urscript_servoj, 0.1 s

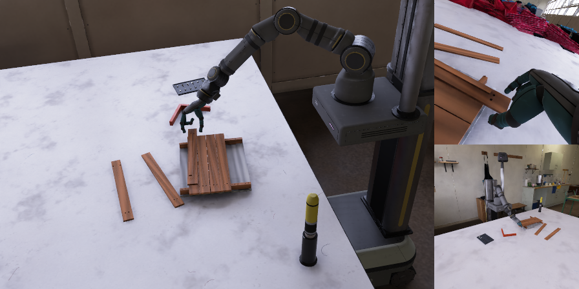R joints 32 61 22 78 47 17 -53, 640 -65 803, 7 42 -90, 99 -13 2, 31, tips 13 9 105, 13 69 105, 6 37 63. Torso joints 533. Base. Camera 727 1394 1802, -10 -80 -59, -98 17 -6
servoj([0.5593, 1.0568, 0.3874, 1.3540, 0.8222, 0.2896, -0.9215])
rq_move(157)
set_thumb([0.013, 0.009, 0.105])
set_index([0.013, 0.069, 0.105])
set_middle([0.006, 0.037, 0.063])
set_torso([0.533])
set_base([0.000, 0.000, 0.0000])

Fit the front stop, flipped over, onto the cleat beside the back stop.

servoj([0.5735, 1.0632, 0.4071, 1.3597, 0.8252, 0.2744, -0.9430])
rq_move(212)
set_thumb([0.013, 0.018, 0.104])
set_index([0.014, 0.061, 0.104])
set_middle([0.006, 0.037, 0.060])
